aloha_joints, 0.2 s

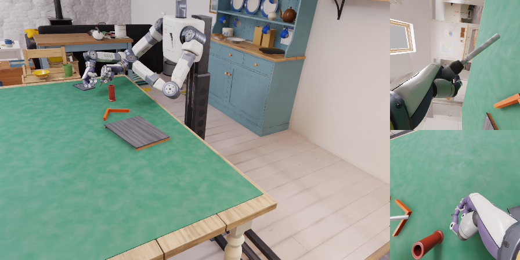R joints 36 28 -26 76 66 -77 46, 603 -157 82, -33 73 -60, 84 -6 -54, 0, tips 18 41 105, 19 53 107, 7 45 63, -10 43 56, -22 41 51. L joints 30 11 -49 107 -38 -84 14, 599 102 186, 51 61 -60, -86 35 -37, 0, tips 35 -64 103, 20 -38 68, 5 -37 68, -9 -33 63, -22 -32 59. Torso joints 697. Base. Camera 995 1700 733, -49 -74 -46, -85 52 6
[0.517, 0.196, -0.863, 1.871, -0.655, -1.468, 0.249, 0.00, 0.035, -0.064, 0.103, 0.020, -0.038, 0.068, 0.005, -0.037, 0.068, -0.009, -0.033, 0.063, -0.022, -0.032, 0.059, 0.631, 0.489, -0.453, 1.331, 1.154, -1.342, 0.797, 0.00, 0.018, 0.041, 0.105, 0.019, 0.053, 0.107, 0.007, 0.045, 0.063, -0.010, 0.043, 0.056, -0.022, 0.041, 0.051, 0.697, 0.000, 0.000, 0.000]

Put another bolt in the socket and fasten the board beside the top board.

[0.514, 0.192, -0.862, 1.873, -0.663, -1.474, 0.256, 0.00, 0.034, -0.066, 0.102, 0.021, -0.046, 0.056, 0.005, -0.045, 0.056, -0.010, -0.042, 0.055, -0.022, -0.042, 0.048, 0.674, 0.436, -0.460, 1.234, 1.244, -1.373, 0.621, 0.00, 0.019, 0.055, 0.096, 0.022, 0.040, 0.097, 0.007, 0.045, 0.062, -0.011, 0.044, 0.056, -0.021, 0.040, 0.052, 0.697, 0.000, 0.000, 0.000]
